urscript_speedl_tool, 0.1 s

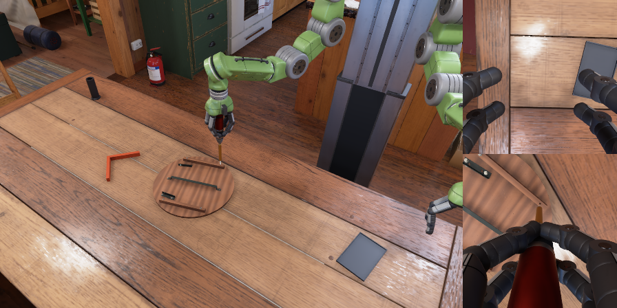R -44 750 942, -1 100 -1, 91 1 42, 0, tips 20 -5 145, 18 7 145, -18 7 145, -18 -10 146. L 541 709 473, -17 96 -24, -83 -1 56, 70, tips 19 43 145, 18 -43 145, -18 -43 145, -18 43 146. Base. Camera 1710, 0 68 74, 100 0 0

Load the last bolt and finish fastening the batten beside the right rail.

speedl(in_tool([0.014, -0.002, 0.009, 0.00, 0.00, 0.00]), a=5) # right
rq_move(255) # right
set_thumb([0.000, 0.000, 0.000]) # right
set_index([0.000, 0.000, 0.000]) # right
set_middle([0.000, 0.000, 0.000]) # right
set_ring([0.000, 0.000, 0.000]) # right
speedl(in_tool([0.000, 0.000, 0.000, 0.00, 0.00, 0.00]), a=5) # left
rq_move(114) # left
set_thumb([0.000, 0.000, 0.000]) # left
set_index([0.000, 0.000, 0.000]) # left
set_middle([0.000, 0.000, 0.000]) # left
set_ring([0.000, 0.000, 0.000]) # left
set_base([0.000, 0.000, 0.00])
